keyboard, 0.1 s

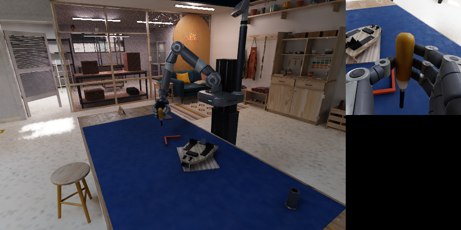R -102 474 1394, -5 39 -92, -100 -1 4, 28, tips 0 -25 174, 30 26 178, 0 26 178, -30 26 178. Base. Camera 690, -1 33 94, 100 2 0

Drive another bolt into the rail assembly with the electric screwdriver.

> d6 r2 s21 k1 q1 x15
